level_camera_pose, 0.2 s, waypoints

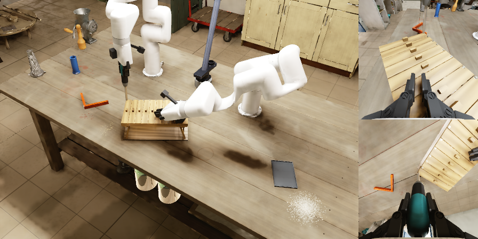R -255 834 1318, -3 100 0, 52 2 -85, 31. L -85 986 1188, -75 49 45, 51 0 86, 12. Camera 1126, 0 65 76, 100 0 0
R436709579497600500552502415031 L479747547425549545551500586012

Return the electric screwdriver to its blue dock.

R437711580497600501552502415000 L479748547425550544551499586012
